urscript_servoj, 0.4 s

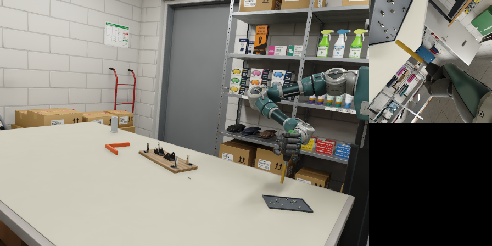R joints 41 69 -82 128 -42 -66 15, 518 -253 193, 78 -62 -2, 62 78 -9, 0, tips 35 64 103, 20 38 67, 6 37 67, -9 33 63, -22 32 59. Torso joints 700. Base. Camera 1483 64 420, -79 -58 -18, -60 79 9
servoj([0.7157, 1.1962, -1.4328, 2.2288, -0.7329, -1.1467, 0.2554])
rq_move(255)
set_thumb([0.035, 0.064, 0.103])
set_index([0.020, 0.038, 0.067])
set_middle([0.006, 0.037, 0.067])
set_ring([-0.009, 0.033, 0.063])
set_little([-0.022, 0.032, 0.059])
set_torso([0.700])
set_base([0.000, 0.000, 0.0000])

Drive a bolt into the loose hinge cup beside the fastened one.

servoj([0.7115, 1.1219, -1.4448, 2.2097, -0.7400, -1.0081, 0.2200])
set_thumb([0.034, 0.065, 0.102])
set_index([0.021, 0.047, 0.056])
set_middle([0.005, 0.044, 0.061])
set_ring([-0.011, 0.043, 0.054])
set_little([-0.022, 0.040, 0.048])
